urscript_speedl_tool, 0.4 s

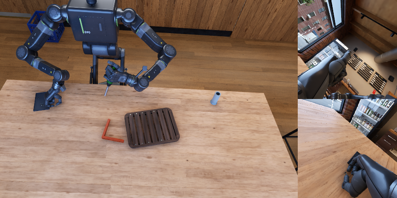R -548 1124 777, 10 98 -18, -88 0 -48, 4, tips 18 33 106, 18 60 108, 6 43 74, -10 40 66, -21 39 60. L -185 755 805, -74 -23 63, 50 44 75, 0, tips 65 -95 79, 22 -34 67, 5 -31 64, -11 -27 59, -28 -39 73. Base. Camera 1881, 4 79 61, 100 -6 0

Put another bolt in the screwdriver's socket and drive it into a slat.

speedl(in_tool([-0.003, -0.002, 0.011, 0.00, 0.00, 0.00]), a=5) # right
rq_move(251) # right
set_thumb([-0.003, 0.004, 0.000]) # right
set_index([0.001, -0.004, 0.002]) # right
set_middle([0.000, 0.000, 0.000]) # right
set_ring([0.000, 0.000, 0.000]) # right
set_little([0.000, 0.000, 0.000]) # right
speedl(in_tool([0.002, 0.002, 0.001, 0.00, 0.00, 0.00]), a=5) # left
rq_move(255) # left
set_thumb([0.000, 0.000, 0.000]) # left
set_index([0.000, 0.000, 0.000]) # left
set_middle([0.000, 0.000, 0.000]) # left
set_ring([0.000, 0.000, 0.000]) # left
set_little([0.000, 0.000, 0.000]) # left
set_base([0.000, 0.000, 0.000])
